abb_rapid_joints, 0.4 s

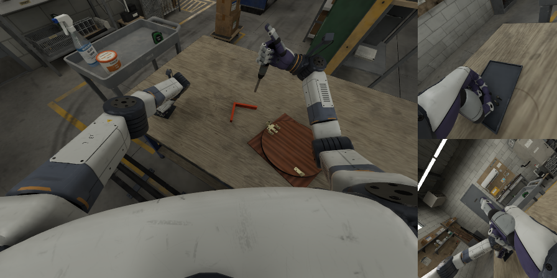R joints 35 35 -7 74 130 -72 11, 593 -242 330, -30 95 9, 94 28 17, 0, tips 68 93 80, 22 36 65, 5 32 59, -11 29 55, -28 36 67. L joints 71 -4 -100 24 57 -93 149, 674 173 -1, 20 9 -98, 35 -94 -2, 0, tips 18 -40 106, 19 -53 108, 6 -43 74, -10 -40 66, -21 -39 60. Torso joints 671. Base. Camera 116 -9 606, 49 -6 -87, -13 -99 0
T_ROB_R: MoveAbsJ [35.3,35.3,-6.9,73.8,129.8,-72.2,11.1], vmax, fine, tool0;
T_ROB_R: g_MoveTo 0.0;
T_ROB_R: Set_thumb [68.3,93.5,79.6];
T_ROB_R: Set_index [22.1,35.6,64.8];
T_ROB_R: Set_middle [5.4,31.7,58.7];
T_ROB_R: Set_ring [-11.5,28.6,55.4];
T_ROB_R: Set_little [-27.5,35.6,67.1];
T_ROB_L: MoveAbsJ [70.8,-3.9,-99.8,24.0,57.2,-93.3,149.2], vmax, fine, tool0;
T_ROB_L: g_MoveTo 0.0;
T_ROB_L: Set_thumb [17.7,-39.9,106.2];
T_ROB_L: Set_index [18.9,-53.0,108.2];
T_ROB_L: Set_middle [6.4,-43.1,73.6];
T_ROB_L: Set_ring [-9.6,-39.9,66.4];
T_ROB_L: Set_little [-21.3,-38.9,59.7];
Set_torso [671.3];
Set_base [0.0,0.0,0.0];

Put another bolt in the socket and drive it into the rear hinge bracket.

T_ROB_R: MoveAbsJ [35.3,35.5,-7.0,74.1,129.6,-72.2,11.1], vmax, fine, tool0;
T_ROB_R: Set_thumb [63.8,96.0,79.7];
T_ROB_R: Set_index [22.5,36.0,60.9];
T_ROB_R: Set_middle [4.7,35.7,56.4];
T_ROB_R: Set_ring [-11.0,30.8,52.0];
T_ROB_R: Set_little [-27.8,36.6,63.5];
T_ROB_L: MoveAbsJ [71.7,-1.8,-99.4,28.4,57.2,-95.1,150.7], vmax, fine, tool0;
T_ROB_L: Set_thumb [17.7,-42.2,104.4];
T_ROB_L: Set_index [19.8,-50.2,106.4];
T_ROB_L: Set_middle [6.4,-43.1,69.4];
T_ROB_L: Set_ring [-9.6,-40.4,61.7];
T_ROB_L: Set_little [-20.4,-39.0,56.3];
Set_base [0.1,0.1,0.0];
